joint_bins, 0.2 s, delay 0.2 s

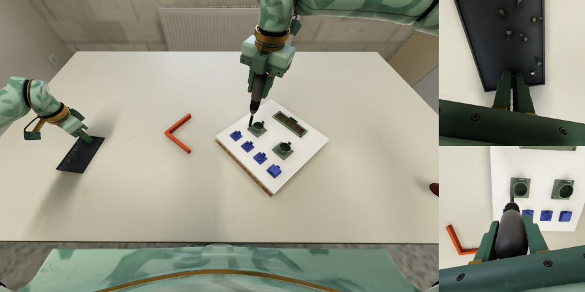R joints 118 24 -105 87 -106 101 -116, 546 -110 210, 0 -1 -100, -57 -82 1, 34. L joints 66 65 -65 77 -130 94 132, 510 493 20, 1 0 -100, 50 87 0, 6. Torso joints 249. Base. Head 0 58. Camera 173 0 509, 53 0 -85, 0 -100 0

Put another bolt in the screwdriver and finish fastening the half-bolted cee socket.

128 128 128 128 128 128 128 0 128 128 128 128 128 128 128 15 128 128 128 128 128 128
